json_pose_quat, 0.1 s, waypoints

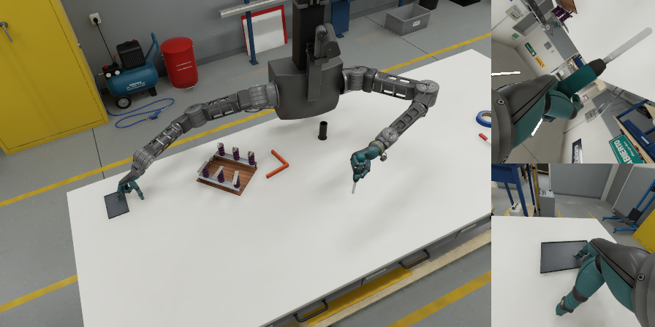R 267 -939 18, 37 -6 -93, -33 -94 -7, 71, tips 15 -12 123, 16 106 123, 6 43 75, -10 41 66. L 629 13 255, 93 -36 -4, 37 93 3, 0, tips 36 -63 103, 20 -36 69, 5 -35 69, -9 -33 62. Base. Camera 1487 -534 1340, -69 9 -71, 21 97 -8
{"right": {"position": [0.267, -0.939, 0.018], "rotation": [0.001, -0.966, 0.170, -0.194], "gripper": 0.071, "thumb": [0.015, -0.012, 0.123], "index": [0.016, 0.106, 0.123], "middle": [0.006, 0.043, 0.075], "ring": [-0.010, 0.041, 0.066]}, "left": {"position": [0.629, 0.013, 0.255], "rotation": [0.683, 0.146, 0.706, -0.116], "gripper": 0.000, "thumb": [0.036, -0.063, 0.103], "index": [0.020, -0.036, 0.069], "middle": [0.005, -0.035, 0.069], "ring": [-0.009, -0.033, 0.062]}, "base": [0.000, 0.000, 0.000]}

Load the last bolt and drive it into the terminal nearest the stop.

{"right": {"position": [0.271, -0.941, 0.018], "rotation": [0.000, -0.966, 0.171, -0.193], "thumb": [0.015, -0.012, 0.124], "index": [0.015, 0.106, 0.124], "middle": [0.006, 0.043, 0.074], "ring": [-0.010, 0.041, 0.065]}, "left": {"position": [0.629, 0.013, 0.256], "rotation": [0.681, 0.146, 0.708, -0.117], "thumb": [0.034, -0.065, 0.102], "index": [0.021, -0.044, 0.056], "middle": [0.005, -0.046, 0.060], "ring": [-0.010, -0.041, 0.054]}, "base": [0.000, 0.000, -0.001]}
